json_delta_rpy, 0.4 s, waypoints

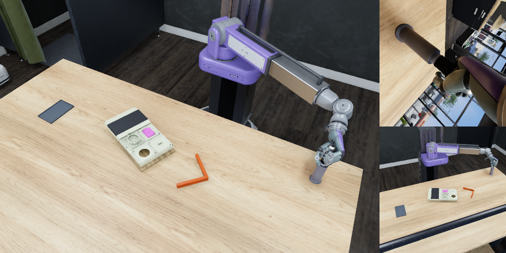R 573 624 149, 79 -54 -29, 46 83 -31, 0, tips 37 58 107, 19 35 82, 5 29 77, -8 26 73, -19 29 68. Base. Camera 1409 559 1021, -61 -35 -71, -50 87 1

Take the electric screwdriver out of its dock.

{"arm": {"position": {"x": 0.7, "y": -0.4, "z": 2.6}, "rotation": {"roll": 0.0, "pitch": -0.1, "yaw": 0.0}, "thumb": {"thumb_x": -3.9, "thumb_y": 11.7, "thumb_z": -8.8}, "index": {"index_x": 0.1, "index_y": -4.2, "index_z": -12.1}, "middle": {"middle_x": 0.0, "middle_y": -0.2, "middle_z": -5.1}, "ring": {"ring_x": 0.0, "ring_y": -1.0, "ring_z": -3.0}, "little": {"little_x": 1.1, "little_y": -0.2, "little_z": -3.6}}}
